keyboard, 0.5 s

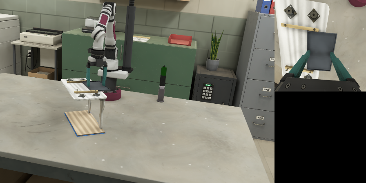R -166 463 1442, 0 100 0, 89 0 46, 71. Camera 669, 3 32 95, 100 -9 0

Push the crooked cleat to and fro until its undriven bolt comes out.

> z9
